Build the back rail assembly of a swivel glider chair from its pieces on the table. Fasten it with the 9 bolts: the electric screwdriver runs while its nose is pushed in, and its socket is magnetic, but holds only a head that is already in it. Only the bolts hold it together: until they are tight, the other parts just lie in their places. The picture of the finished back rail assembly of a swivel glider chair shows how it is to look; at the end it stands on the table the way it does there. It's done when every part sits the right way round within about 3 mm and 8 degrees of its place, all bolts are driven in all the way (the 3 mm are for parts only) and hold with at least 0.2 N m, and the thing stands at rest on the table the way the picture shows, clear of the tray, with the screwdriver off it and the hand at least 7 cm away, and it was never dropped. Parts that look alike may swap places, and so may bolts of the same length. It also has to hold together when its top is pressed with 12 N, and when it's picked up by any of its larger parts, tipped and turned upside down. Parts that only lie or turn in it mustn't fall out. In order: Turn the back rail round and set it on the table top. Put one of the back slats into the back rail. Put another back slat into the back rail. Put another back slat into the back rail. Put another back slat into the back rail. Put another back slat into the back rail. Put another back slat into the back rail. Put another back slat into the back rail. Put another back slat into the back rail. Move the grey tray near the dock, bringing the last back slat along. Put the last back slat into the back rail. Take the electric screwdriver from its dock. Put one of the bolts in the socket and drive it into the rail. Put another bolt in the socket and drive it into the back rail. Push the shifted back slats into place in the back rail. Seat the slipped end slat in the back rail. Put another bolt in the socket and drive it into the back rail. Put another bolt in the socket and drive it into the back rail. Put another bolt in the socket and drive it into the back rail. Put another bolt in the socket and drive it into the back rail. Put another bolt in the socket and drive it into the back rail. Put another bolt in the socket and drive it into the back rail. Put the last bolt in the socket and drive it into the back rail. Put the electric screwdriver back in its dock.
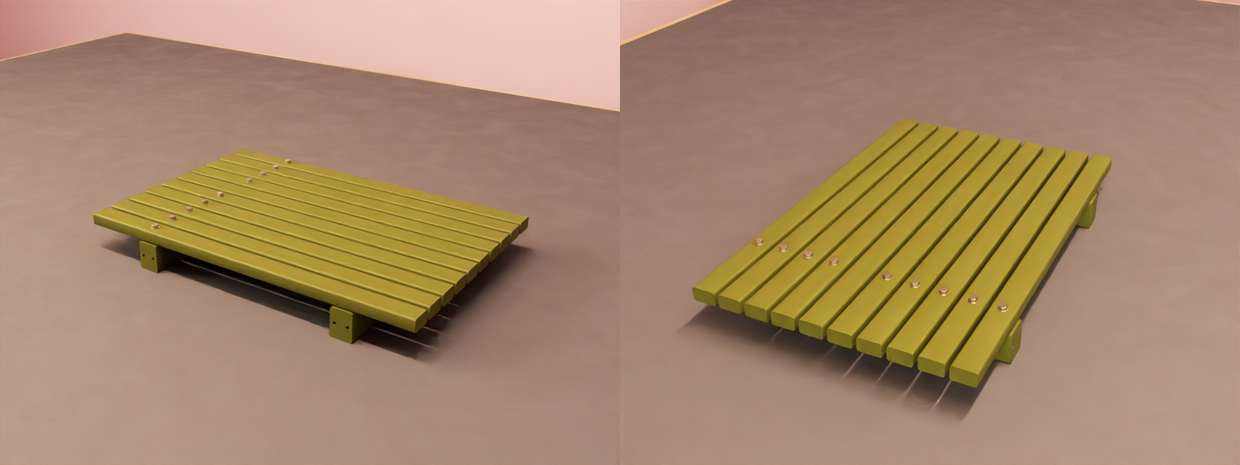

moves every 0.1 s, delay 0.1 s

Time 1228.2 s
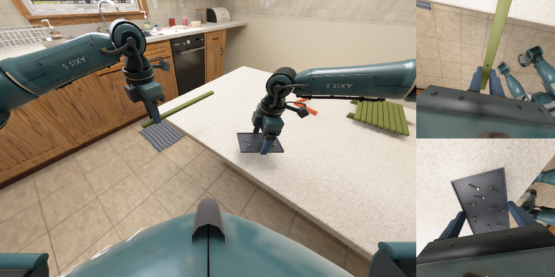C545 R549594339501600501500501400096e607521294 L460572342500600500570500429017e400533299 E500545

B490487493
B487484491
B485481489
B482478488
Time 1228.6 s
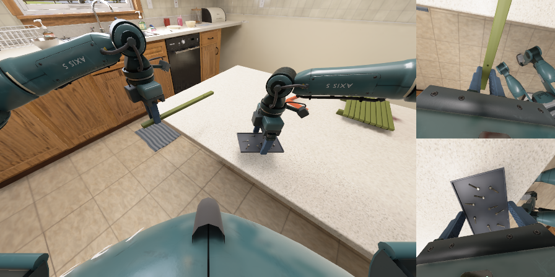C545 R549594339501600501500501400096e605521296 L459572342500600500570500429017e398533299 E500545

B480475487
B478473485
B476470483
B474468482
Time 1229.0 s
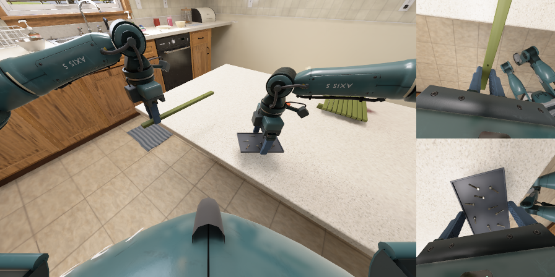C545 R549594339501600501500501400096e607521294 L459572342500600500570500429017e399533299 E500545

B472466482
B471465481
B470464480
B469462479
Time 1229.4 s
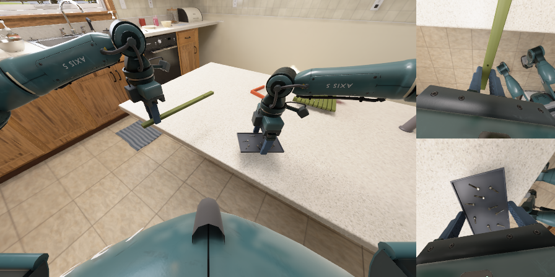C545 R549594339501600501500501400096e606521294 L459572342500600500570500429017e399533299 E500545

B469462479
B468461479
B468461479
B468461478
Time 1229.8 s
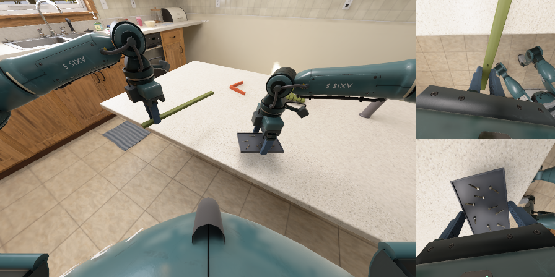C545 R549594339501600501500501400096e606521294 L459572342500600500570500429017e399533299 E500545

B468462478
B469463479
B470463480
B471464481
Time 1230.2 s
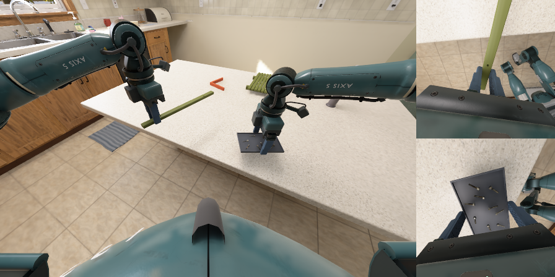C545 R549594339501600501500501400096e606521294 L459572342500600500570500429017e399533299 E500545

B473466482
B474468482
B476471483
B478473485
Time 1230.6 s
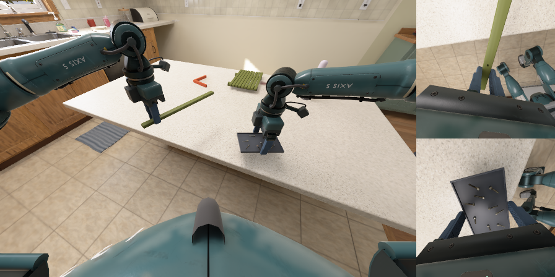C545 R549594339501600501500501400096e606521295 L459572342500600500570500429017e399533299 E500545

B480475487
B482478488
B484481489
B487484491
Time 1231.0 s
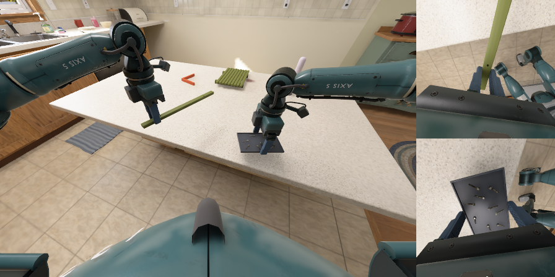C545 R549594339501600501500501400096e606521295 L459572342500600500570500429017e399533299 E500545

B490487493
B493491495
B495494497
hold
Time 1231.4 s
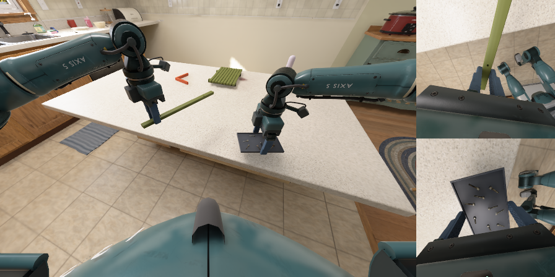C545 R549594339501600501500501400096e606521295 L459572342500600500570500429017e399533299 E500545

B499498500
B499496500
B498493500
R501497499 B497490500
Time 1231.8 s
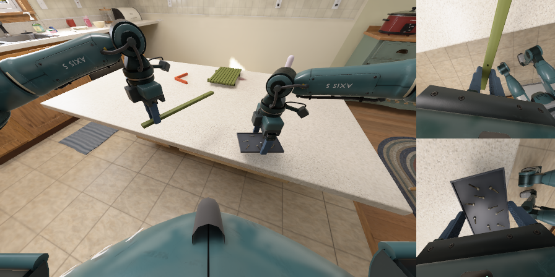C545 R549594339501600501500501400096e606521295 L459572342500600500570500429017e399533299 E500545

B496487500
B496484500
B495482500
B494480500
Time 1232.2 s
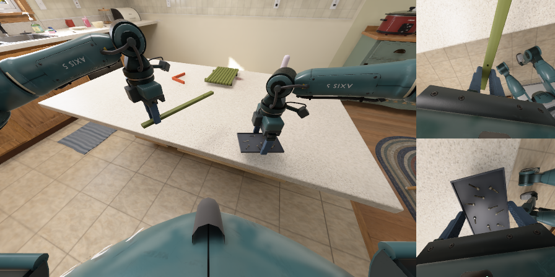C545 R549594339501600501500501400096e606521294 L459572342500600500570500429017e399533299 E500545

B493477499
B493474499
B492472500
B491470500
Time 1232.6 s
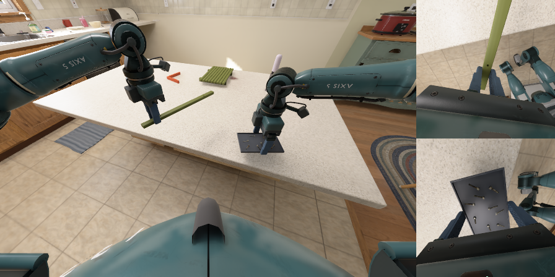C545 R549594339501600501500501400096e605521295 L459572342500600500570500429017e398533300 E500545

B491468500
B491466500
B490465500
B489464500
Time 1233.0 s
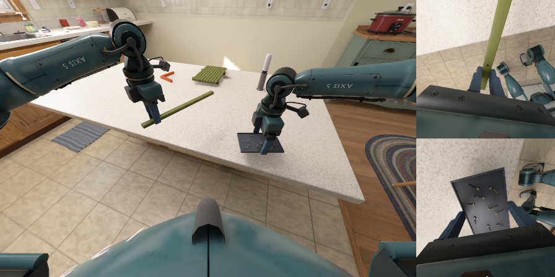C545 R549594339501600501500501400096e606521294 L459572342500600500570500429017e399533299 E500545

B489463500
B489462500
B489460500
B489460500
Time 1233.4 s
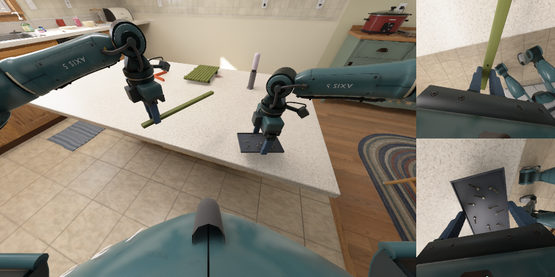C545 R549594339501600501500501400096e607521294 L459572342500600500570500429017e399533299 E500545

B489459499
B489460499
B488460500
B488460500
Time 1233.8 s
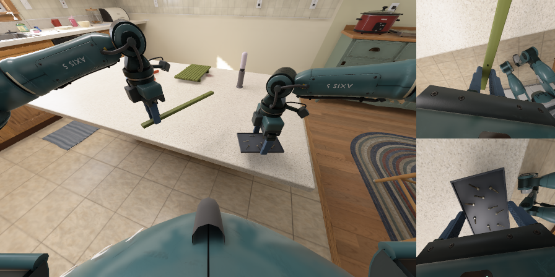C545 R549594339501600501500501400096e604521295 L459572342500600500570500429017e397533300 E500545

B489461500
B490462500
B490463500
B489463500
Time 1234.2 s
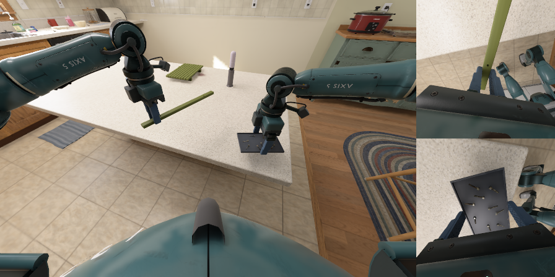C545 R549594339501600501500501400096e607521294 L459572342500600500570500429017e399533299 E500545

B490465500
B490466500
B491469500
B491471500
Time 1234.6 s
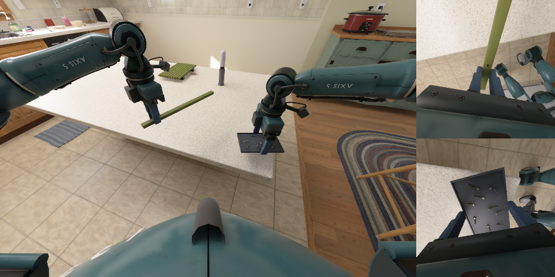C545 R549594339501600501500501400096e605521295 L459572342500600500570500429017e398533300 E500545

B492472499
B493474499
B494477500
B494480500
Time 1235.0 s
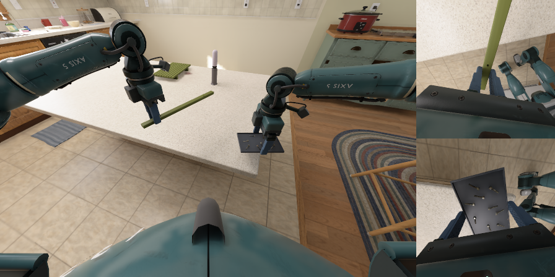C545 R549594339501600501500501400096e605521295 L459572342500600500570500429017e398533299 E500545

B495482500
B496485500
B497488500
B497491500
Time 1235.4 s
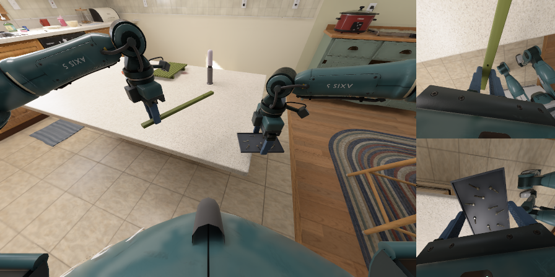C545 R549594339501600501500501400096e606521294 L459572342500600500570500429017e399533299 E500545

B498493500
B499496500
B499498501
B499498503
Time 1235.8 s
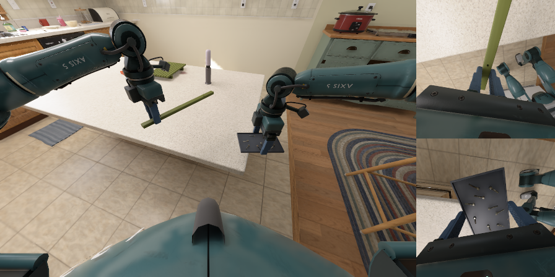C545 R549594339501600501500501400096e606521294 L459572342500600500570500429017e399533299 E500545

B499496507
B498493510
B497490514
B496487518
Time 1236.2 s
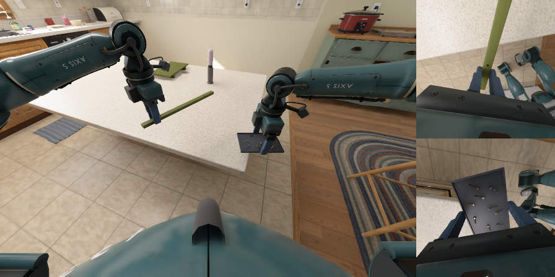C545 R549594339501600501500501400096e607521294 L459572342500600500570500429017e399533299 E500545

B496485522
B495483525
B494481529
B494478532
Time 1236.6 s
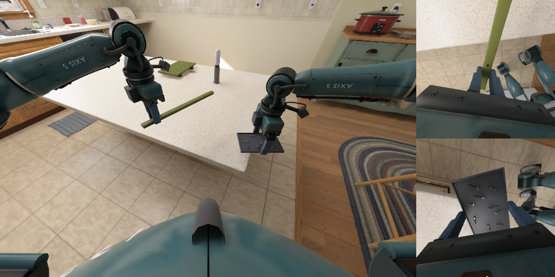C545 R549594339501600501500501400096e606521294 L459572342500600500570500429017e399533301 E500545

B494476535
B493474538
B492473541
B492471544
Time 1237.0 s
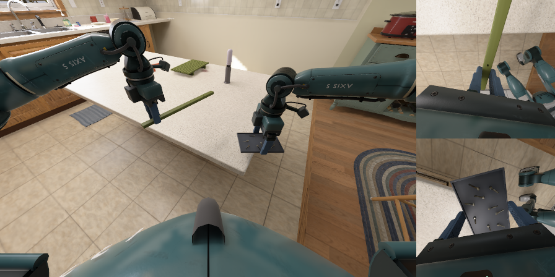C545 R549594339501600501500501400096e606521294 L459572342500600500570500429017e399533299 E500545

B491469546
B491467548
B491465551
B491464553
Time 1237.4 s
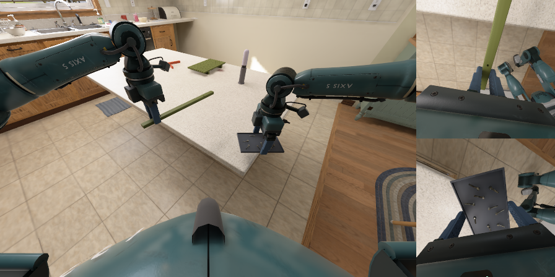C545 R549594339501600501500501400096e606521293 L459572342500600500570500429017e399533302 E500545

B490463555
B490462556
B490460558
B490460559
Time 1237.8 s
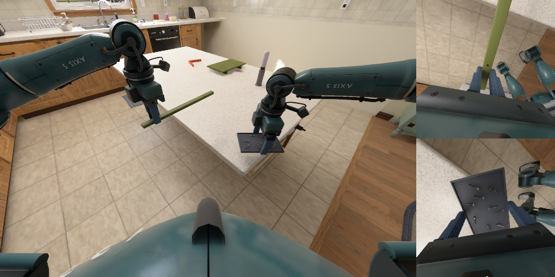C545 R549594339501600501500501400096e607521294 L459572342500600500570500429017e399533299 E500545

B489460559
B489459560
B489459560
B490458561
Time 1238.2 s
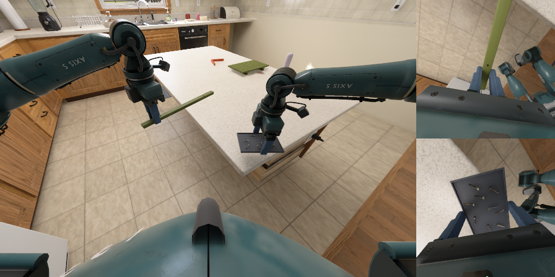C545 R549594339501600501500501400096e606521293 L459572342500600500570500429017e399533302 E500545

B490459561
B490459561
B489459560
B489460558
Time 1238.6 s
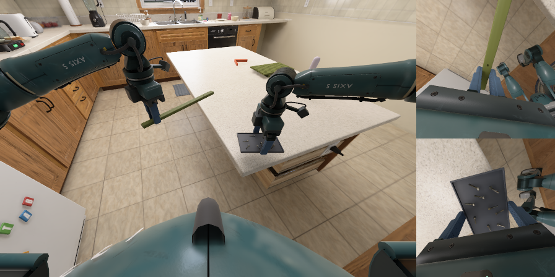C545 R549594339501600501500501400096e606521293 L459572342500600500570500429017e399533302 E500545

B490461558
B490461557
B490462555
B490464553
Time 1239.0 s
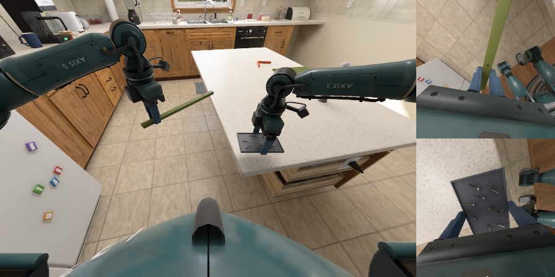C545 R549594339501600501500501400096e606521294 L459572342500600500570500429017e399533299 E500545

B491466551
B491467549
B492468547
B492470545
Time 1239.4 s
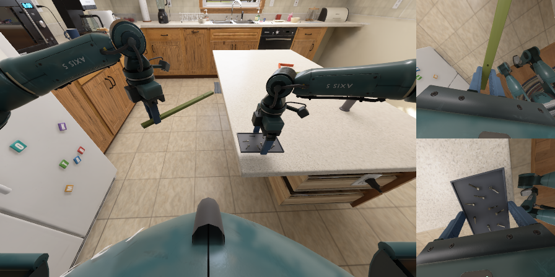C545 R549594339501600501500501400096e606521293 L459572342500600500570500429017e399533301 E500545

B492471542
B492473539
B493476536
B494478533
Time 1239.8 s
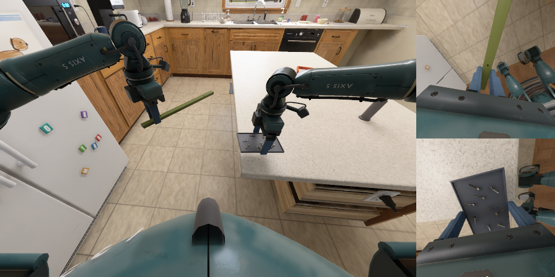C545 R549594339501600501500501400096e606521295 L459572342500600500570500429017e399533299 E500545

B495480529
B495482526
B495485523
B496488519
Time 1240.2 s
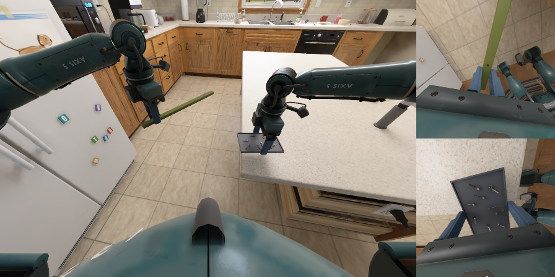C545 R549594339501600501500501400096e606521294 L459572342500600500570500429017e399533299 E500545

B497490515
B498492511
B498494508
hold
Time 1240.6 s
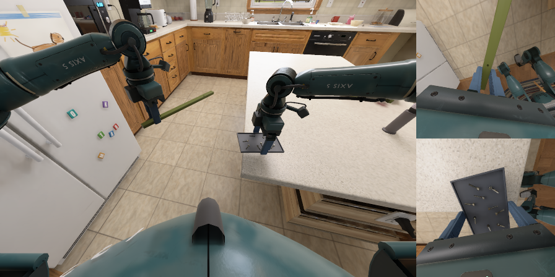C545 R549594339501600501500501400096e606521294 L459572342500600500570500429017e399533299 E500545

hold
B500499500
B499497501
B498495501
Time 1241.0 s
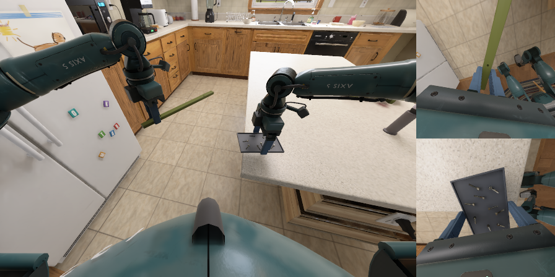C545 R549594339501600501500501400096e607521294 L459572342500600500570500429017e399533299 E500545

B498493501
B498492500
B497491500
B496489501
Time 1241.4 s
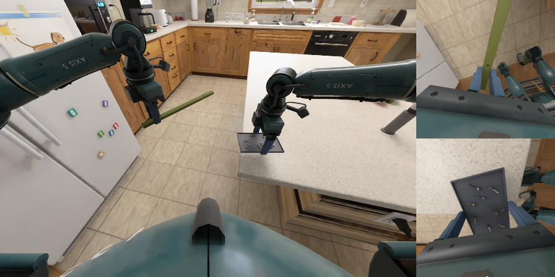C545 R549594339501600501500501400096e606521294 L459572342500600500570500429017e399533299 E500545

B496488501
B496486501
B495485501
B495483502
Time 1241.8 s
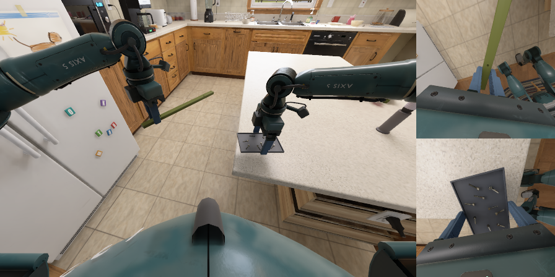C545 R549594339501600501500501400096e606521295 L459572342500600500570500429017e399533299 E500545

B494482502
B494480501
B493479501
B493478502
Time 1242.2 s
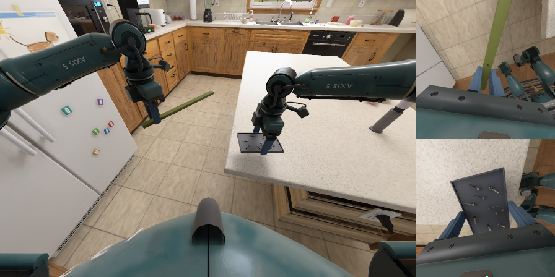C545 R549594339501600501500501400096e605521295 L459572342500600500570500429017e398533300 E500545

B493477502
B492475502
B492474502
B491473502
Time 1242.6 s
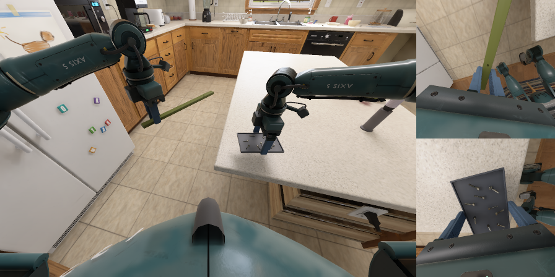C545 R549594339501600501500501400096e606521294 L459572342500600500570500429017e399533299 E500545

B491472502
B491470502
B491469502
B490468502
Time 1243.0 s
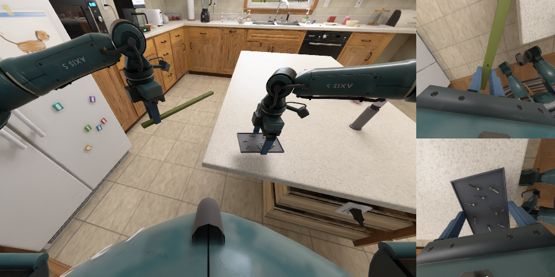C545 R549594339501600501500501400096e606521294 L459572342500600500570500429017e399533299 E500545

B489468502
B489467503
B489465503
B489464503
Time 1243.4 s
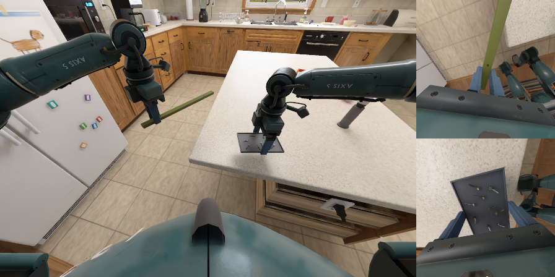C545 R549594339501600501500501400096e607521294 L459572342500600500570500429017e399533299 E500545

B489464502
B489463503
B488462503
B488462503
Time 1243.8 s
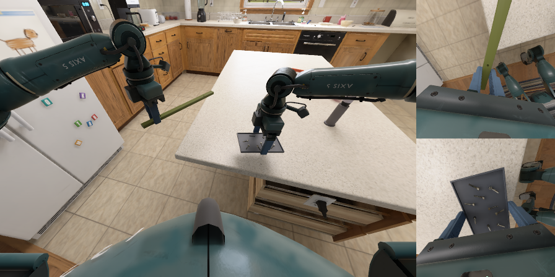C545 R549594339501600501500501400096e605521295 L459572342500600500570500429017e397533300 E500545

B488462503
B487461503
B487460503
B487459503
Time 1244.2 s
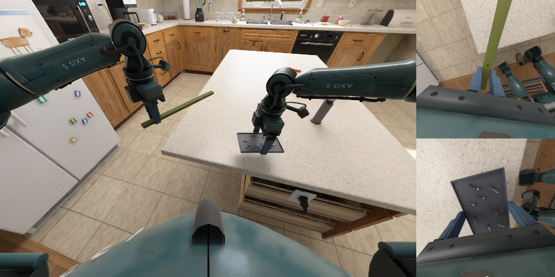C545 R549594339501600501500501400096e606521294 L459572342500600500570500429017e399533299 E500545

B487459503
B487459503
B487458503
B487458503
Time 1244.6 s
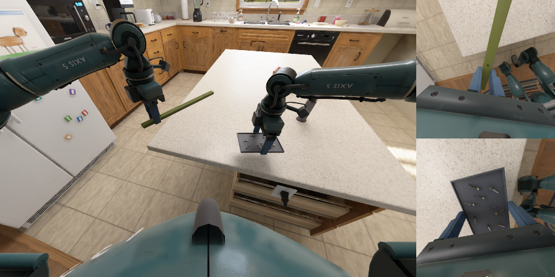C545 R549594339501600501500501400096e604521295 L459572342500600500570500429017e397533300 E500545

B487458503
B487458503
B487459503
B487458503
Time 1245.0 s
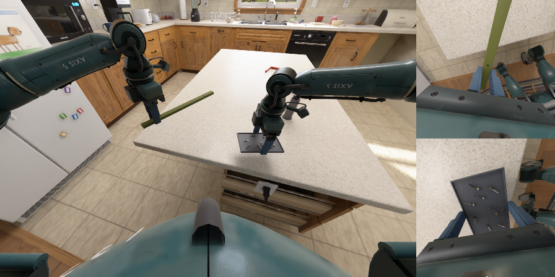C545 R549594339501600501500501400096e607521294 L459572342500600500570500429017e399533299 E500545

B487458503
B487458503
B487459503
B487459503
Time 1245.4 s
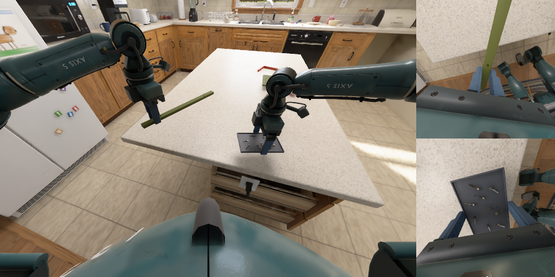C545 R549594339501600501500501400096e604521295 L459572342500600500570500429017e397533300 E500545

B487459503
B487460503
B487460503
B488461503
